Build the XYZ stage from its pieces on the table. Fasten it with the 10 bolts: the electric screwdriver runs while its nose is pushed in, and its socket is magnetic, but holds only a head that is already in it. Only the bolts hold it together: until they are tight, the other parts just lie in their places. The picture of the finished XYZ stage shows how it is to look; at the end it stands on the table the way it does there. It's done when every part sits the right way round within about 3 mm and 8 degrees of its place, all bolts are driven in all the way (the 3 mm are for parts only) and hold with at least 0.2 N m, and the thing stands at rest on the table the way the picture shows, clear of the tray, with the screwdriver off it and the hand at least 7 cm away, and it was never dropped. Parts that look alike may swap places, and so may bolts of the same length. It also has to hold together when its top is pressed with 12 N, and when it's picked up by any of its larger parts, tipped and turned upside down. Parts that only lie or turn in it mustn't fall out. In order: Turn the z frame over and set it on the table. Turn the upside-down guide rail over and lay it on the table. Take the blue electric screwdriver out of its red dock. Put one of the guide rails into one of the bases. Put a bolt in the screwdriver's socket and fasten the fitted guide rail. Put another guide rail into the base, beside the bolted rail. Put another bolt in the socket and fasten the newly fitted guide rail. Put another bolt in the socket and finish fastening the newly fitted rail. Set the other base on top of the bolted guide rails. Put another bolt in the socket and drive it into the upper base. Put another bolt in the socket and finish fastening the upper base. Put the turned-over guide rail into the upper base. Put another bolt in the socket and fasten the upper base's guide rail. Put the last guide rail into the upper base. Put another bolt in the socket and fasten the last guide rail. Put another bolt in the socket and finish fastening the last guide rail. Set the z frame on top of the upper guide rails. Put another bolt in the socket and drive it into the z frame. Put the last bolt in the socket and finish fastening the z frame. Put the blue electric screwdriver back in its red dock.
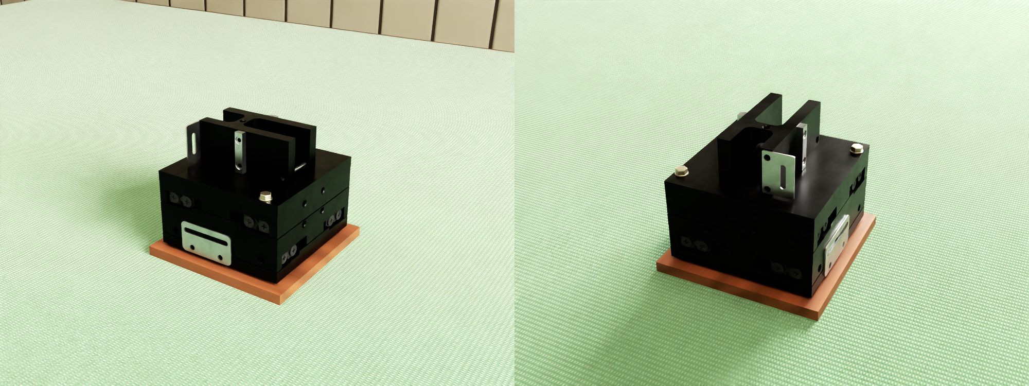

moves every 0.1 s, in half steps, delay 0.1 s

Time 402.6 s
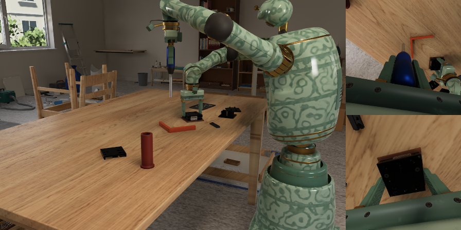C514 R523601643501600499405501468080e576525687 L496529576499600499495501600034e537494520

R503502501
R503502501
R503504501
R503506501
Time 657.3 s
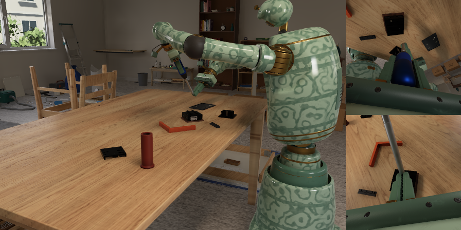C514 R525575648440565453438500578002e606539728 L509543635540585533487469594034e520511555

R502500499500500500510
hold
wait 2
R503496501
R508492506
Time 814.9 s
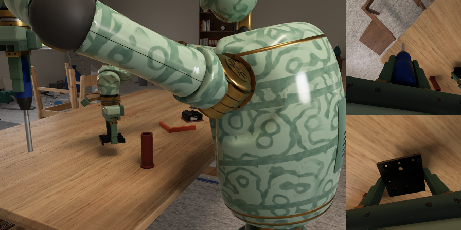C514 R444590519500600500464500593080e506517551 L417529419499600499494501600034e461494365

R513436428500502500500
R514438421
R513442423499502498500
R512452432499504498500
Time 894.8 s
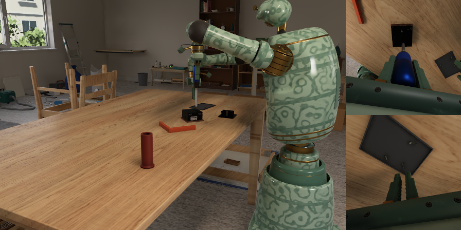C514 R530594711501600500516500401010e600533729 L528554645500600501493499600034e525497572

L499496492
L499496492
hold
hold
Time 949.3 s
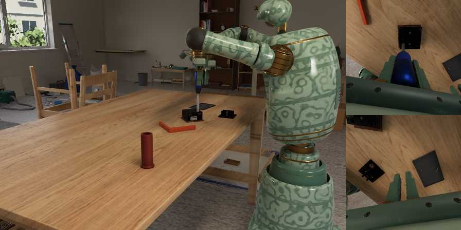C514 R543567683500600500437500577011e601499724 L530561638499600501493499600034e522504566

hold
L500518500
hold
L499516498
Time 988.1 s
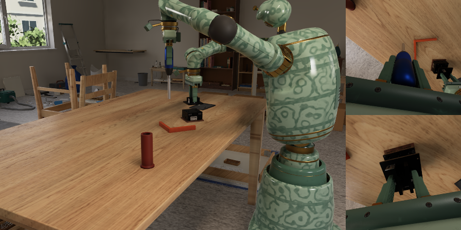C514 R523583643500600500469500595035e576512691 L494529570499600500493500600034e539496517

R499528498
R502522499
R503514501
R503506501
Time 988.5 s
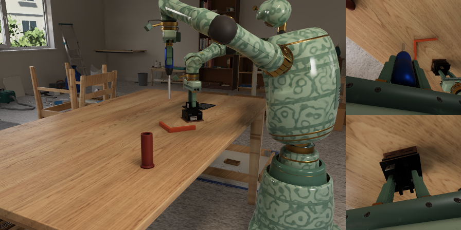C514 R523589643500600500468500595035e575516690 L494529570499600500493500600034e539496517

R502502499
hold
hold
hold
hold
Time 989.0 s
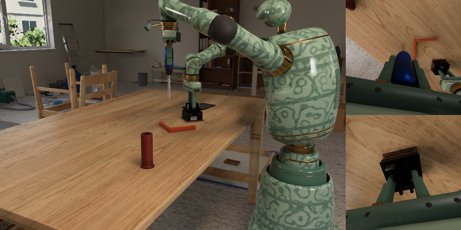C514 R523589643500600500468500595035e575517690 L494529570499600500493500600034e539496517

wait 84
R502500499
R502502499
R503504501
R503504501
R503504501
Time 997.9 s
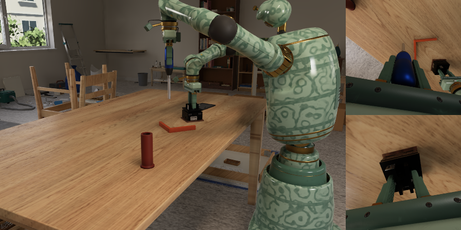C514 R523590643500600500468500595035e575517690 L494529570499600500493500600034e539496517

R502502499
R502502499
R502504499
R502504499
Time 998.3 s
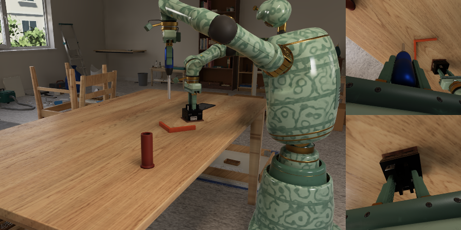C514 R523591642500600500468500595035e575518690 L494529570499600500493500600034e539496517

R502504499
R502504499
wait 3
R500498500
R502498499
hold
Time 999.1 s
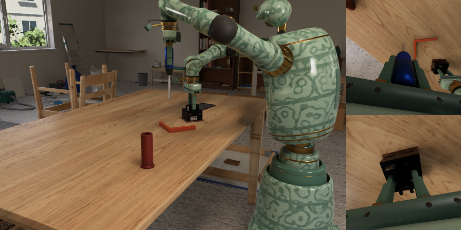C514 R523592642500600500468500595035e575518689 L494529570499600500493500600034e539496517

hold
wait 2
R503500501500500500518
hold
hold
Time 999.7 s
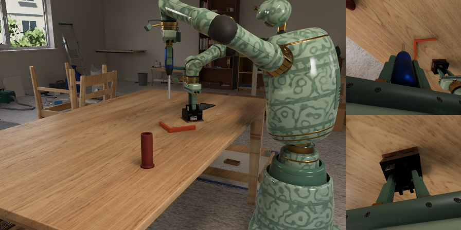C514 R523592642500600500468499595047e575518689 L494529570499600500493500600034e539496517

R502498499
hold
R500494500
R500490500
R500478500
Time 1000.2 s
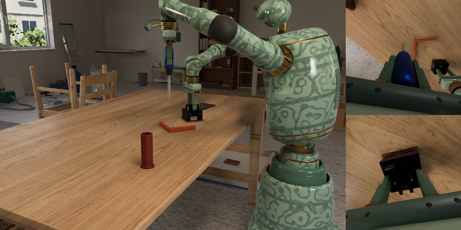C514 R523591642500600500468500595053e575518689 L494529570499600500493500600034e539496517

R502464499
R502450499
R502444499
R502450499
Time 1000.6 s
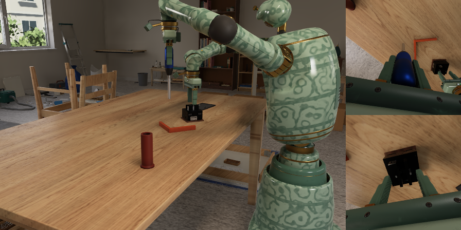C514 R523583642500600500468500595053e575514690 L494529570499600500493500600034e539496517

R504464499
R502480499
R502492499
hold
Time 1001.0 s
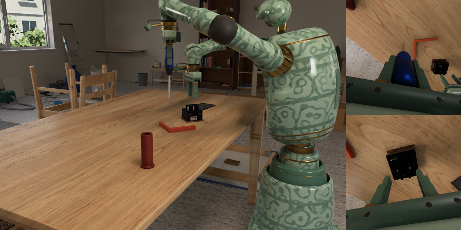C514 R523577642500600500468500595053e576509690 L494529570499600500493500600034e539496517

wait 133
R503498503500504500481
R506500511500510500500
R508502523501520502462
R513504538500536500500
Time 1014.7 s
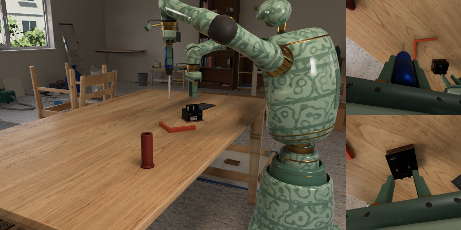C514 R523577643500600500471500596034e576509691 L494529570499600500493500600034e539496517

R521506554500554500494
R528510573500570500500
R532514584500582500500
R534514590500588500500
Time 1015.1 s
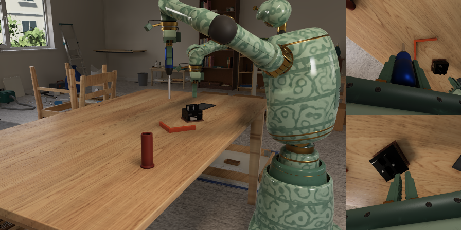C514 R527579654499600501507499600009e580509701 L494529570499600500493500600034e539496517

R535514587499588498500
R534514585499588498500
R534514585500590500500
R534514585500590500500
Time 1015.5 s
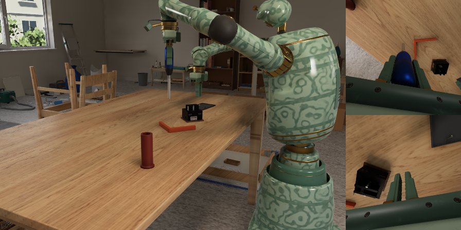C514 R534582672500600500566500576009e589512716 L494529570499600500493500600034e539496517

R535514587500590500500
R535514587499588498500
R531516582499582498500
R528520568501570497500
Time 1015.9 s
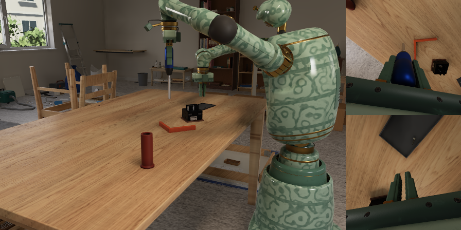C514 R540585690500600500598500520009e600515729 L494529570499600500493500600034e539496517

R525526553502556499500
R516528535500536500500
R508526523500520500500
R501518510502508499500
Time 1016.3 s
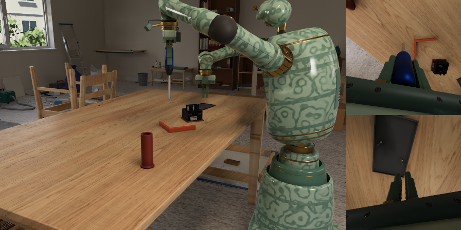C514 R545591702501600500598499479009e608519735 L495529570499600500493500600034e539496517

R501512502
R501506497500500500500
hold
R500498500
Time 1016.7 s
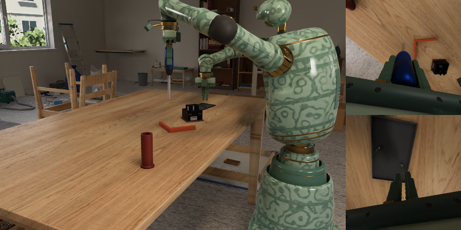C514 R545594703501600500597499475009e607521735 L494529570499600500493500600034e539496517

hold
hold
hold
R502498499
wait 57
R503502501499500498500
R501506504499500496500
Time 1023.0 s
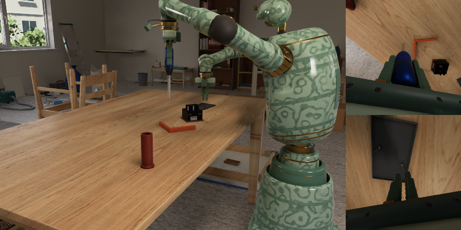C514 R545594703501600500597499475009e607521735 L494529570499600500493500600034e539496517

R503512508497500492500
R503516509497500491500
R504520511498498488500
R506524511498498488500
